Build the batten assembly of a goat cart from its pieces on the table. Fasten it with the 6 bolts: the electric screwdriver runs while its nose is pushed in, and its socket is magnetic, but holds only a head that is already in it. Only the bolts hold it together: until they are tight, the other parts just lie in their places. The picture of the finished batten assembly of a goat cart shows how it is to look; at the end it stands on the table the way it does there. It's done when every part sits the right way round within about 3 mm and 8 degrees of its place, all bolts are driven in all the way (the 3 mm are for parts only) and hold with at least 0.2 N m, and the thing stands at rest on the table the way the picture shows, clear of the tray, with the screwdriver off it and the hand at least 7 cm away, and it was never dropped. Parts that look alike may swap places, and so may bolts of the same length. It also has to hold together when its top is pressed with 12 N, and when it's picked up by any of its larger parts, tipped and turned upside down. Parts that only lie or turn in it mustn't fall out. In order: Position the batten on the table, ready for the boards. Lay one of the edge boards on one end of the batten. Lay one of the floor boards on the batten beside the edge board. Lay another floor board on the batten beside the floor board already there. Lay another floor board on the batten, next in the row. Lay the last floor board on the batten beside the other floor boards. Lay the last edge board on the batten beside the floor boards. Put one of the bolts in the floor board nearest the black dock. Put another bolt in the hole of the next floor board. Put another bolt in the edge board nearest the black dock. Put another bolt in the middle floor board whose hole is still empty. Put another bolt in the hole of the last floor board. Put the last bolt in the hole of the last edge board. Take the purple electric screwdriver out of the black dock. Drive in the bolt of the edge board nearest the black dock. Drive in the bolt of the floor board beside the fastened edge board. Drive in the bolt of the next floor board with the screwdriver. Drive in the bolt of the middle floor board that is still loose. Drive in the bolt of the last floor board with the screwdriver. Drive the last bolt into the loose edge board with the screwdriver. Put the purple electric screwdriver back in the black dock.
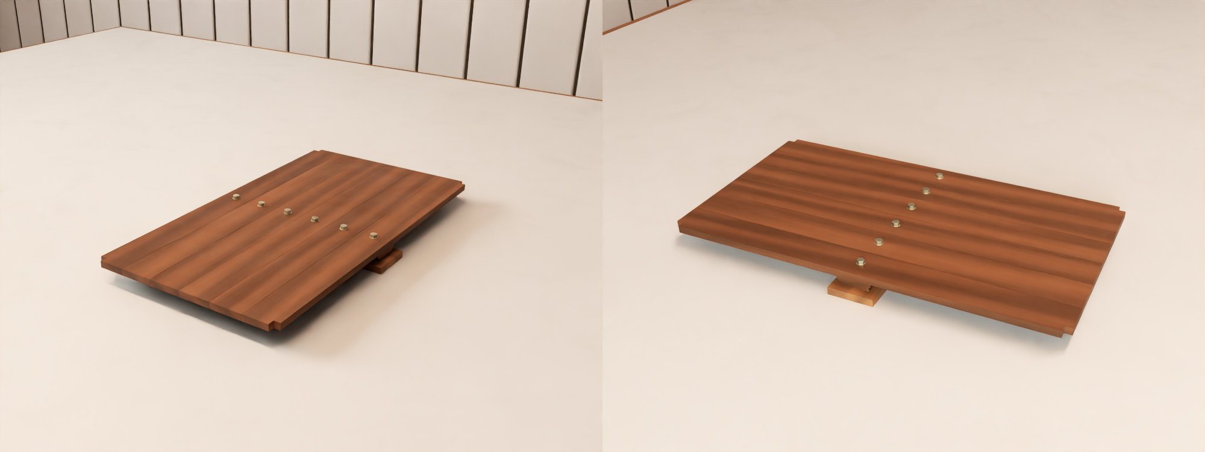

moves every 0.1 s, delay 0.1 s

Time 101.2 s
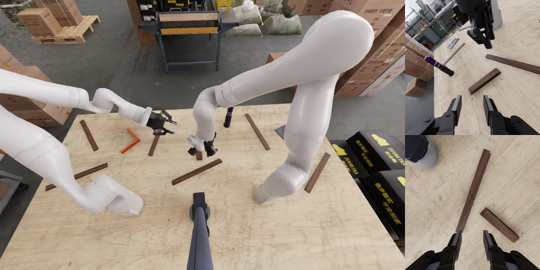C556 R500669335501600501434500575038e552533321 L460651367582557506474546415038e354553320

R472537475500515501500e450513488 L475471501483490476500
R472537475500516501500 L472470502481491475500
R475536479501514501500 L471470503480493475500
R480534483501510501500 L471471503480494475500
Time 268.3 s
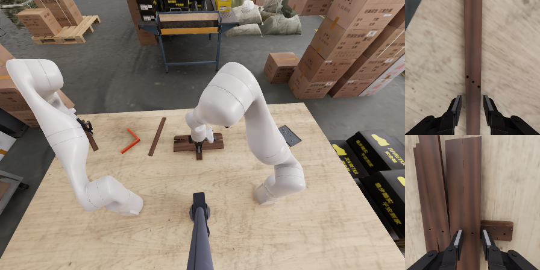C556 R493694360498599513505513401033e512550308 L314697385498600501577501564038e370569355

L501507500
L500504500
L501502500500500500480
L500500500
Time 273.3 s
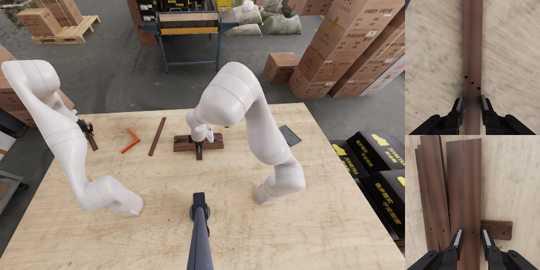C556 R493692360498599513505513401033e513549307 L315698384499600501577500564027e368568353

R501476500499497505505 L507473500500500498500
R501473501499495510500 L515467498500501496500
R503477503498494512500 L519468497500501495500
R503483502499493512500 L521477497500501494500
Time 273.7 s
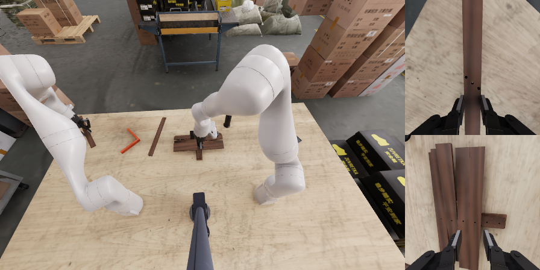C556 R493682361485598511510512401038e528540310 L320685384503600501577497563027e372561348

R503489502499494511500e542486527 L522486497500501494500
R502491501499494511500 L521488497501501494500
R502491503499495511500e542492529 L520487498501501494500
R502492501499495510500 L520489497500501494500
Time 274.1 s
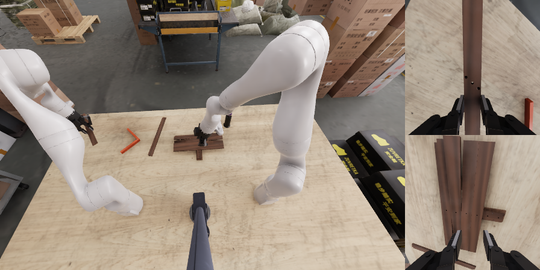C556 R494678361472596508516513402038e540536318 L327680383510599502578491562027e373557346

R502493502500495510500e539497526 L519490498500501495500
R502494501500495510500 L519490498501501495500
R503493502500496510500e541502528 L520490498501502495500
R502494501500495510500 L519491498500501495500
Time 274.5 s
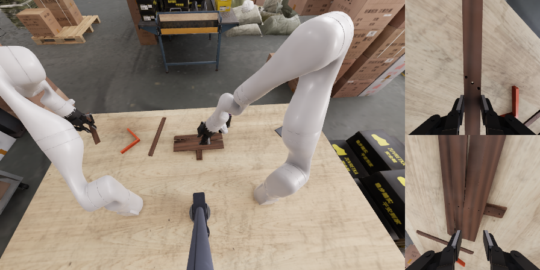C556 R495675362458591506521516404038e556535328 L336676382517598502578485561027e375554343

R502494502500495510500e544507530 L519491499500501495500
R502494502500495510500e547511531 L519490499501501495500
R502493502500496510500e551515532 L520491498501501495500
R502493502501496510500 L520492497501501494500
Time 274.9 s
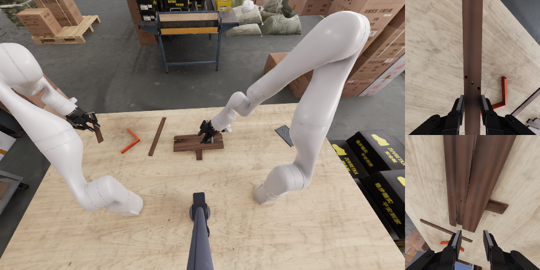C556 R496672362446584504525520405038e573537339 L344672381524597502578479559027e376552340

R502493502501495510500 L520491498501501494500
R502493503501495511500 L520490498501501494500
R503491502501494514500 L527488497501502493500
R504487503503493517500 L533486496501502492500
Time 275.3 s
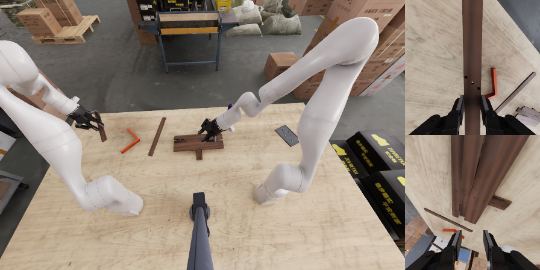C556 R497669363435576502528526408038e594545350 L352669380532595503577472558027e377549337

R505484505504492519500 L538484496502502491500
R506481505506491522500 L545483495502502488500
R507478505508490525500 L550481495502503486500
R509475506511491526500 L553479495502503486500
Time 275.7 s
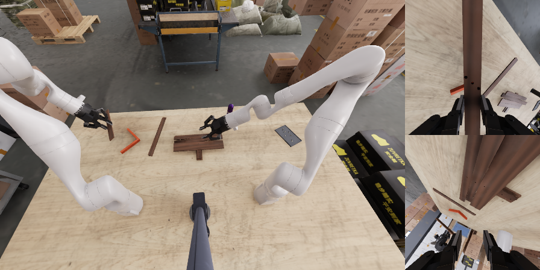C556 R500662364417555498530542414038e625566360 L370662378545589504574460554027e380545333

R510472507513491526500 L555479495503503486500
R512469507516492525500 L556478495503502486500e510491490
R514467508519492524500 L556478494503502485500
R515463509522493521500 L556479494503502485500
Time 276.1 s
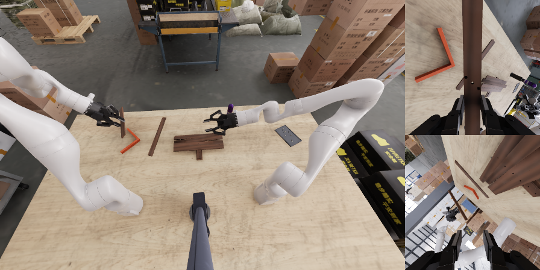C556 R506647367402520495518571432038e654600356 L396652375564577505565442549027e384540327

R516461511525495517500 L554481494504502485500
R512462509525496513500 L554481494504502485500
R505466508523498510500 L554482494504502486500
R493474505518499507500 L555482494504502486500
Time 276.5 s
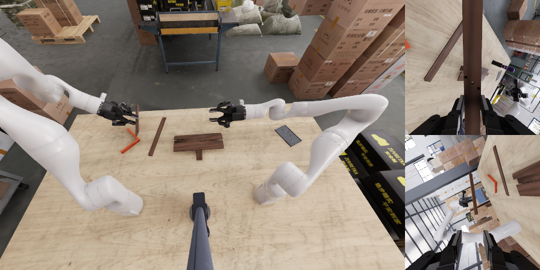C556 R511634371400505493507591459038e661606351 L416645373577564506555429545027e386539324

R484483503512500504500 L555482494504502485500
R477492499 L555483494504502485500
R476498498 L555484494504501485500
R481500498500500500500 L555485494504501485500
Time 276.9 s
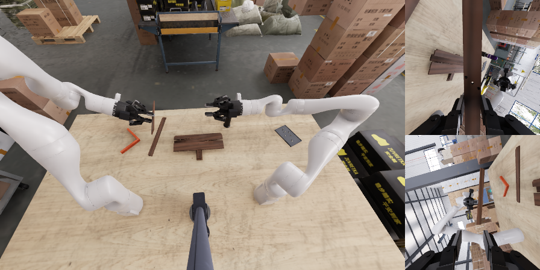C556 R504627372400501493503596473038e659611355 L439638370588547506541417539027e388538323

R488500499 L555485494504501486500
L556486494504501486500
R498501500 L557487494505500485500
L557489493505500485500
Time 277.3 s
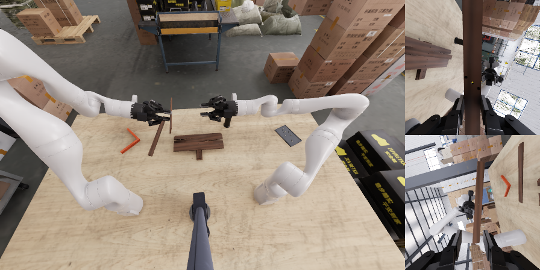C556 R500627372400501493503596474038e655613361 L462632367596527506524409534027e390539327

L555490493504500485500
L550492495504499487500
L542494496503499489500e512518531
L530497496502499492500
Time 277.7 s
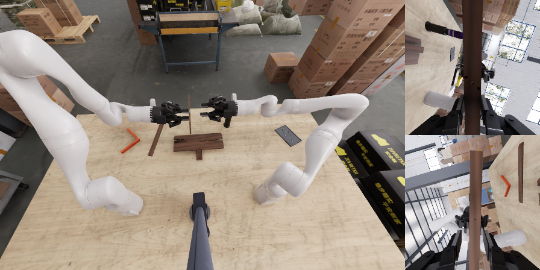C556 R500628372400501493503596474038e655614361 L487627365600506507504404528027e394547342

L518499498501499495500
L508500500
hold
hold
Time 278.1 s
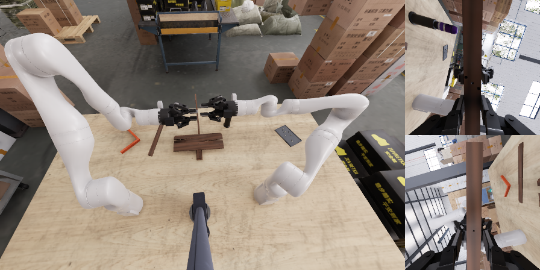C556 R500628372400501493503596474038e655614361 L491627364600501508499404527027e396549346

hold
L500500500
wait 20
R498501500
R495502499499500501500
R492502499
R492501499500500501500
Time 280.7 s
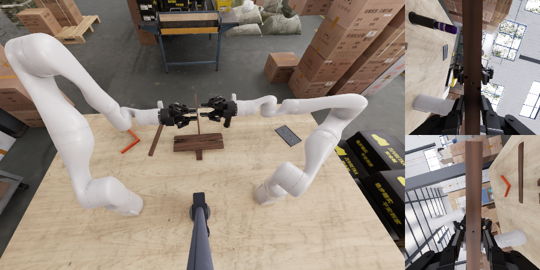C556 R499628372400501493503596473038e654615362 L491627364600501508499404527027e396549346

R494500500
hold
R499500500500500500480
hold
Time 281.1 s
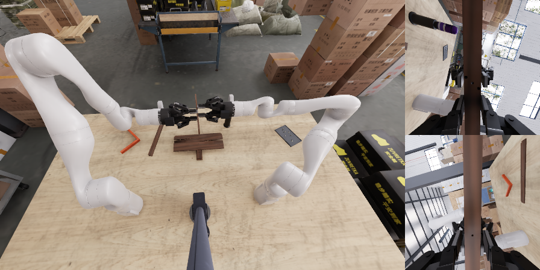C556 R496628371400500493502596473038e653618364 L491627364600501508499404527027e396549346

hold
hold
hold
hold
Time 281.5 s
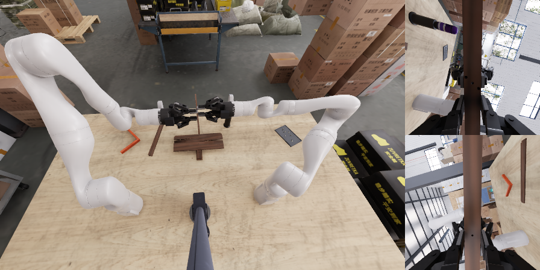C556 R496628371400500493502596473027e653618364 L491627364600501508499404527027e396549346

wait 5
Re500505500
hold
hold
hold
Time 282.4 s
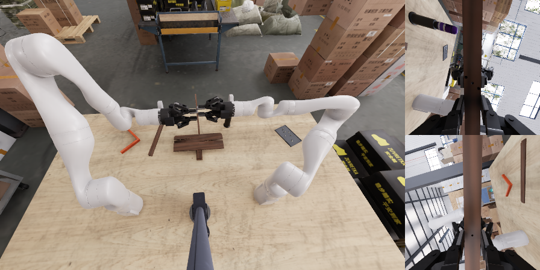C556 R496628371400500493502596473027e653619364 L491627364600501508499404527027e396549346

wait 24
L500500500501500500514
L500500500501500500513
hold
hold
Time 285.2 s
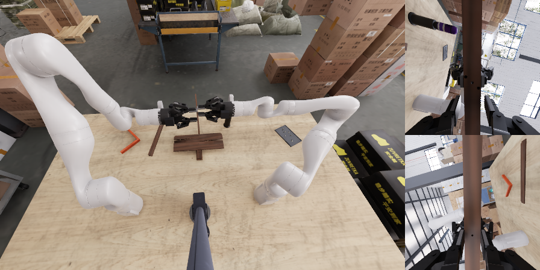C556 R496628371400500493502596473027e653619364 L491627364600501508499403526041e396549346

L498500500
R502500500 L495500499
R504501499498500498500 L487500499
R505502498496500494500 L477500498
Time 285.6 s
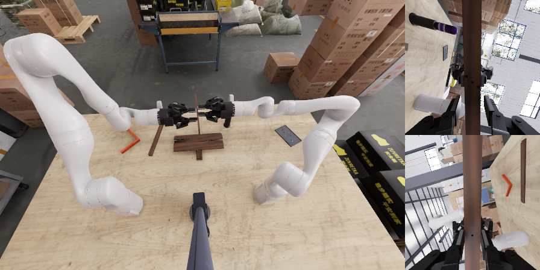C556 R497629371400501493503596472027e653618363 L489627364600501508499403526040e394549345

R504504495493501489500 L466501499
R503508493490502484500 L458502499500501502500
R501511491487503480500 L454505501501501505503
R499514491486505478500 L455511504502501510503
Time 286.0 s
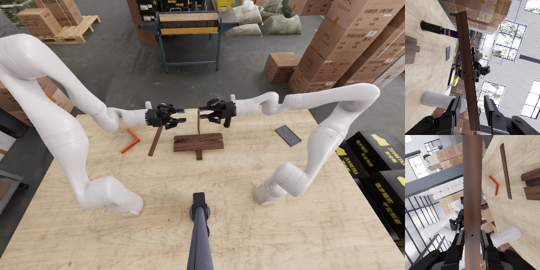C556 R498631369402517494518590461027e652600359 L475627363600503508501403526040e388549342

R497516491486506478500 L459516506503501515503
R497519490487507478500 L463520510504502521497
R497520490487508477500 L465523512505503524500
R497520490488509478500 L467524514506503525500
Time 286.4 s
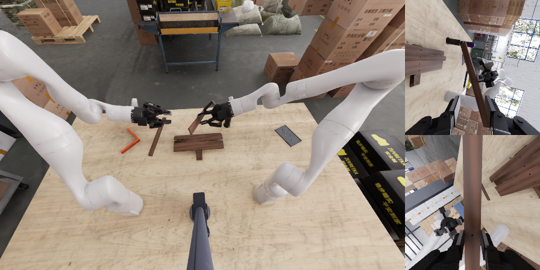C556 R497638365411545496539571441027e634564349 L458634366596526507524405521042e386542332

R497521491489510479500e425441461 L468523514505503525500
R498520492491510481500e426453461 L472521512504503523500
R499516494493509484500e434465464 L475518511503503520500
R499514495495508486500e444475469 L479516509503503517500
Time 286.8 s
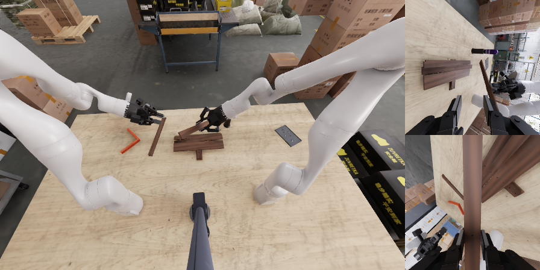C556 R496647362428569499546546424027e599536331 L444644372582557506556418512038e394536323

R499514495495508487500e452483474 L480514509503503516500
R499514494496508488500 L482514507502503515500
R500512495497507489500e467492483 L484512507502503513500
R499512495497506490500 L486511506502503512500
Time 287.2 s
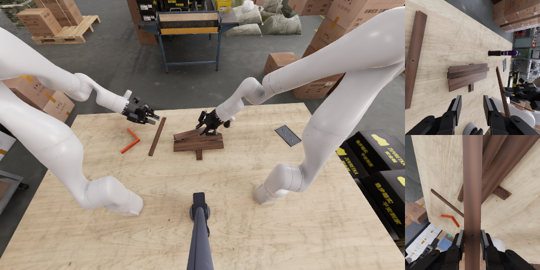C556 R495652360439579501544535417027e586531324 L437649375570571505570429507038e397535321

R499512496497507490500e473496488 L485511506502502512500
R499513495497507490500 L486510506501502512500
R499512496498507490500e475498489 L485511506501502512500
R500512496499507490500 L486511506501503512500
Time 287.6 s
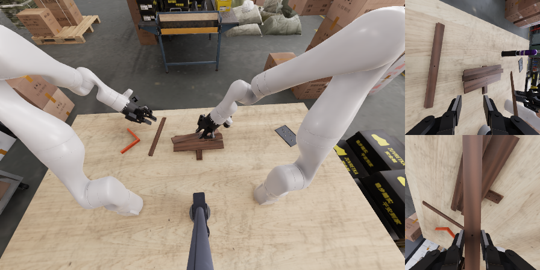C556 R495658358450587502540525412027e575530321 L431654378558581505581442503038e400534320

R500513496499508491500e475500491 L485511506501503512500
R499514495499508491500 L485510506501503511500
R499514495498507491500 L485511506501503511500
R499515495498507490500e471503493 L485512506501503512500
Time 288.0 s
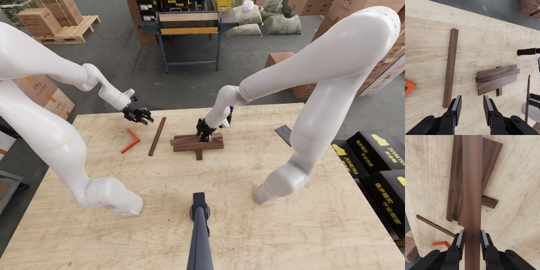C556 R494663356462592505533518407027e565530318 L424658380545589504589455499038e403534320

R499517496499509490500 L485512506500504513500
R499518494500509489500e463506488 L482512506500504514500
R499519494500509489500 L482513506500504514500
R499520495500510489500e458510485 L482514507500504514500
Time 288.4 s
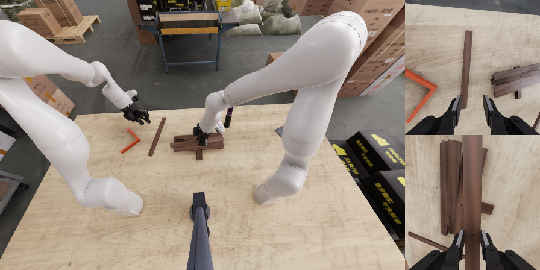C556 R494670355476597507523512403027e552532315 L417663383528596503596472494038e406535323

R500526494500511488500e449515482 L479515508500504516500
R499531493501511487500 L477516509500505518500
R499533494502509489500 L481514507499504515500
R499531496501507493500 L487510505499503511500
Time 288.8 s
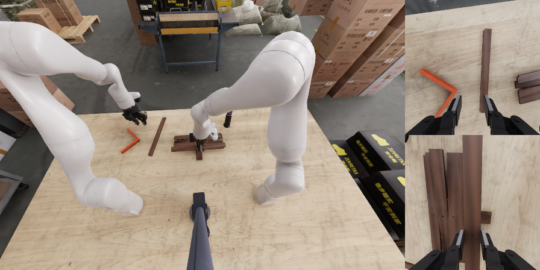C556 R493683352496599510509510401027e527540308 L408670387505600501599495487038e413537329

R500525499501504497500 L493504504500502506500
R500520500500501499500 L498502501
R500513500
R501509500
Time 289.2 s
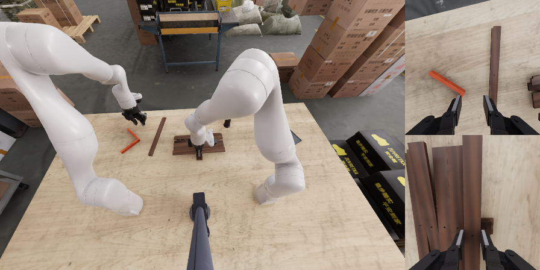C556 R493691352500599510505510401027e520545309 L406671388500600501599500485038e415538330

R500504501
hold
hold
hold
hold
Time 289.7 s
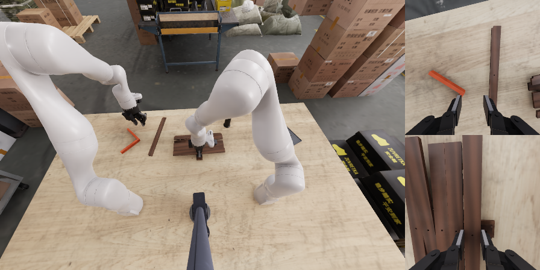C556 R493693352499599510506510401027e519546311 L406671388500600501599500485038e415538330

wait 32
R500501500
R500503502
R500504502
R500503502
hold
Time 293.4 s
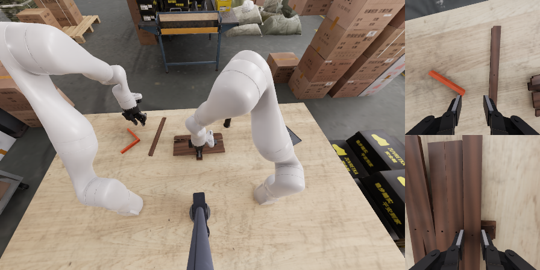C556 R494694353499599510506510401027e518546312 L406671388500600501599500485038e415538330

R500502501
hold
R500502500
R500501500
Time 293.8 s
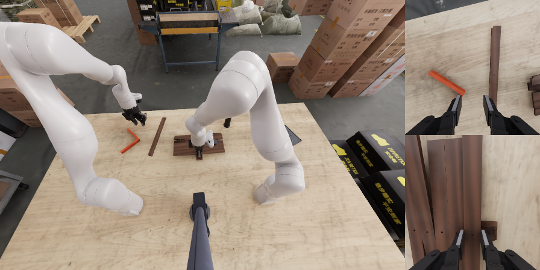C556 R493695353499599510506510401027e517547313 L406671388500600501599500485038e415538330

hold
hold
hold
R500499500
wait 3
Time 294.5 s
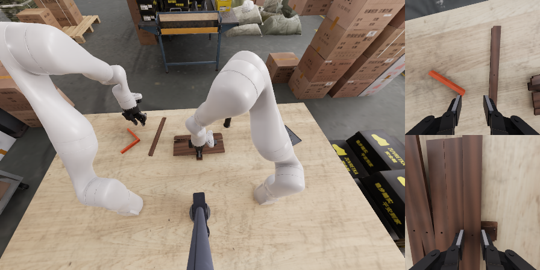C556 R493695353499599510506510401027e517547313 L406671388500600501599500485038e415538330

hold
Re493503490
hold
hold
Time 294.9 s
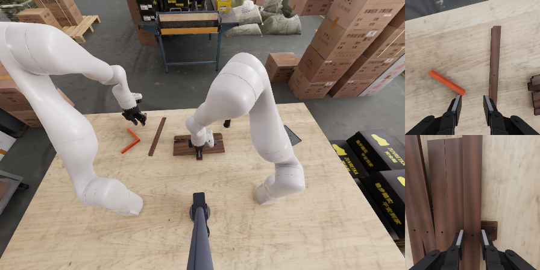C556 R493695353499600510506510401027e517547311 L406671388500600501599500485038e415538330

hold
hold
hold
hold
hold
hold
hold
R500500500
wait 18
R500500500500500500514
R500500500500500500506
hold
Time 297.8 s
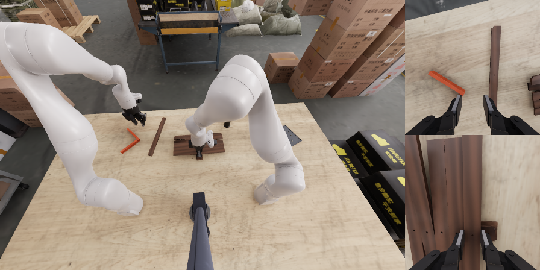C556 R493695353499599510506510401028e516548310 L406671388500600501599500485038e415538330

hold
hold
hold
hold
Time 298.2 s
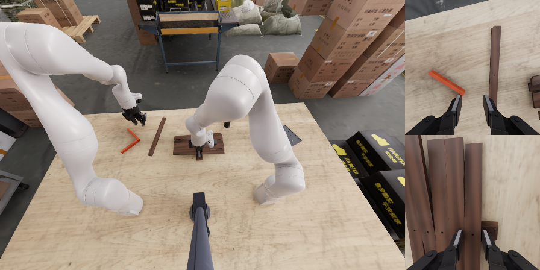C556 R493695353499599510506510401034e516548310 L406671388500600501599500485038e415538330

R500499500
R500497500
R500496500
hold
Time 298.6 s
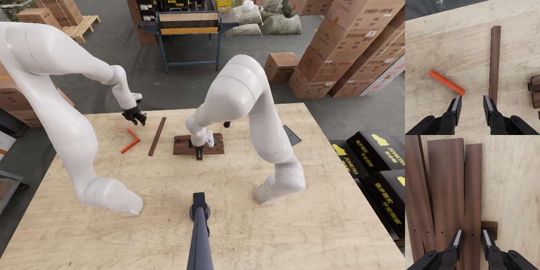C556 R493694353499599510506510401034e516547310 L406671388500600501599500485038e415538330

hold
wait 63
R500497500 L503502500
R500493500 L507506500
R502487501500501500500 L515513500
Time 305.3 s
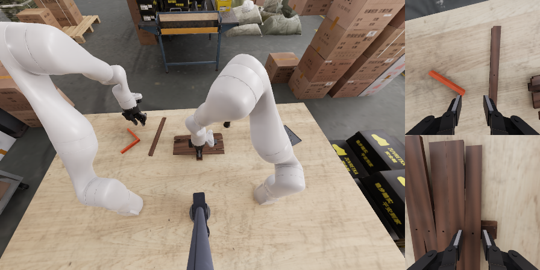C556 R494693353499599510506510401034e516547309 L406671388500600501599500485038e415538330

R506482501500502500480 L522520501
R515480502500505500500 L528527502
R525481503500508501500 L531531502
R538488505499511501500 L529532502
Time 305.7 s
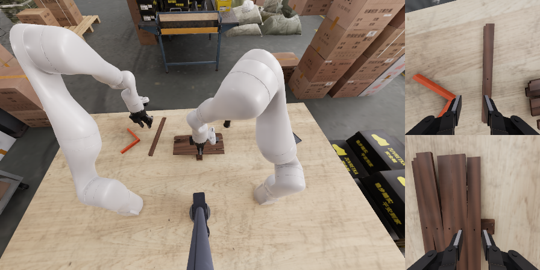C556 R496687354499599510502510401028e522543306 L415679388500600501599500485038e419541335

R547495506499514501500 L523531501
R553501506499516501500 L513528500
R553502508500516502500 L507522500
R555502508500516502500 L502515500
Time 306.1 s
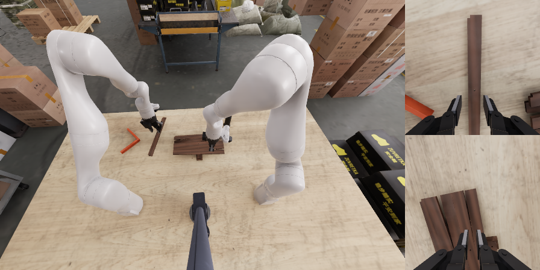C556 R514684356499600509483509402013e532538309 L424692389500600501599500485038e425547343

R555502508500517502500 L501510500
R555502509499517501500 L499505500
R554503511499516501500
R553502513500516501500
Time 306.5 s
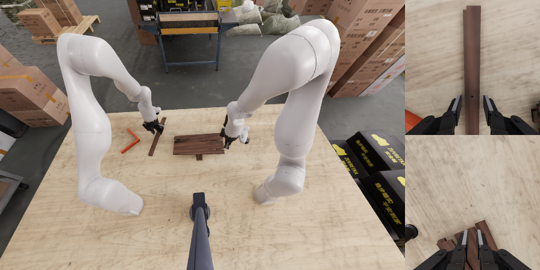C556 R537685359498600509460507409014e542535316 L425697389500600501599500485038e426550347

R553502514500517501500
R554502513499517501500
R554502512499516501500
R554502508500516501500
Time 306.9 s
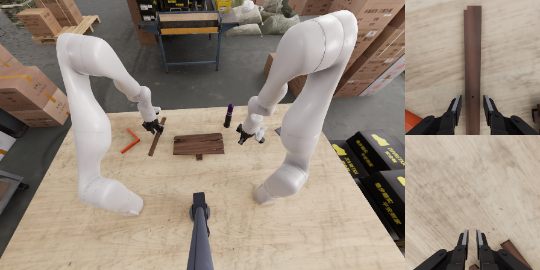C556 R560685365498600509439506421014e553534325 L425697389500600501599500485038e425549347

R555502505500516501500
R556503502499516501500
R556502502499516501500e531503516
R555502502499517501500
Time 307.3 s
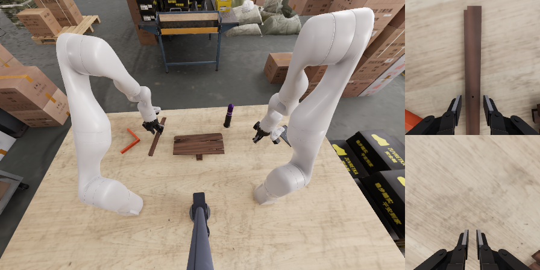C556 R582686367498600508423504437014e566535333 L425696389500600501599500485038e425549347

R555501502500517501500
R555501504500517501500
R555501506499517501500
R555502508499516501500
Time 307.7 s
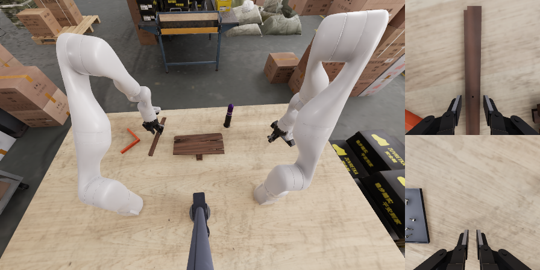C556 R608687368498600508408501460014e580538341 L425696389500600501599500485038e425549347

R554503507499516501500
R552503507500516501500
R550504506500515501500
R542507505500513501500
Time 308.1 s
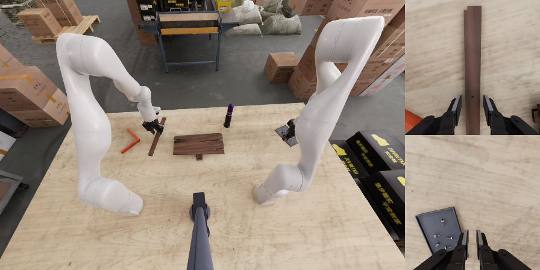C556 R628688371498600507402500479014e588543348 L425696389500600501599500485038e425549347

R533511504499510500500
R520513503500506500500
R510514502500503500500
R503512500
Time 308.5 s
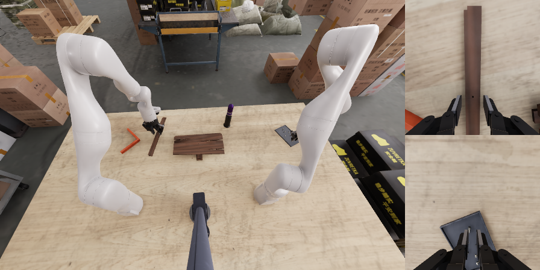C556 R643692372498600507400498495014e598550356 L425696389500600501599500485038e425549347

R499509500
R500504499
hold
hold
